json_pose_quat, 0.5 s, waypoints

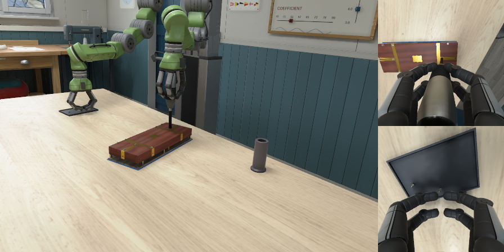R 587 21 17, 0 5 -100, -99 14 1, 8, tips 18 -12 130, 18 12 130, -18 12 130, -18 -12 130. L 457 506 172, 2 -2 -100, -96 -28 -2, 11, tips 19 13 145, 18 -14 145, -18 -12 144, -18 12 144. Base. Camera 1109 1362 423, -62 -72 -32, -76 64 5
{"right": {"position": [0.587, 0.021, 0.017], "rotation": [0.018, -0.656, 0.754, 0.019], "gripper": 0.008, "thumb": [0.018, -0.012, 0.130], "index": [0.018, 0.012, 0.130], "middle": [-0.018, 0.012, 0.130], "ring": [-0.018, -0.012, 0.130]}, "left": {"position": [0.457, 0.506, 0.172], "rotation": [0.000, -0.800, 0.600, -0.013], "gripper": 0.011, "thumb": [0.019, 0.013, 0.145], "index": [0.018, -0.014, 0.145], "middle": [-0.018, -0.012, 0.144], "ring": [-0.018, 0.012, 0.144]}, "base": [0.000, 0.000, 0.000]}

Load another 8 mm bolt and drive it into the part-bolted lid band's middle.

{"right": {"ring": [-0.018, -0.011, 0.130]}, "left": {"position": [0.455, 0.504, 0.166], "rotation": [-0.001, -0.800, 0.600, -0.013], "gripper": 0.000, "thumb": [0.016, -0.004, 0.136], "index": [0.026, 0.012, 0.131], "middle": [-0.010, 0.010, 0.133], "ring": [-0.010, -0.012, 0.131]}}
